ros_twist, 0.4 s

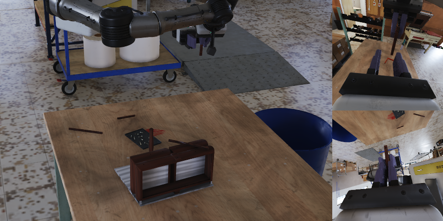R 501 -29 576, -51 42 -75, -68 -74 4, 8. L 449 30 534, 82 -58 0, -58 -82 0, 32. Base. Camera 1321 -1507 1174, -49 74 -46, 83 56 2

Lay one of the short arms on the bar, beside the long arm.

right_twist: {linear: {x: 0.015, y: 0.035, z: 0.020}, angular: {x: 0.09, y: -0.02, z: 0.27}}
right_gripper: {position: 0.000}
left_twist: {linear: {x: 0.000, y: 0.000, z: 0.000}, angular: {x: 0.00, y: 0.00, z: 0.00}}
left_gripper: {position: 0.032}
cmd_vel: {linear: {x: 0.000, y: 0.000}, angular: {z: 0.000}}
